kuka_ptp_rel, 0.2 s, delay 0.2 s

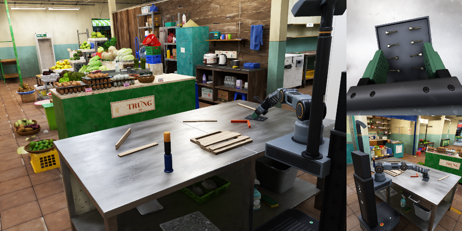R joints 36 83 30 42 48 105, 693 -343 784, 62 17 -77, 27 -96 0, 62. Torso joints 455. Base. Camera -688 1337 1415, 80 -53 -28, -56 -83 -4

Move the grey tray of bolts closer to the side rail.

PTP_REL {A1 0.06, A2 -0.41, A3 0.41, A4 0.03, A5 0.02, A6 -0.08}
GRIP(77.5)
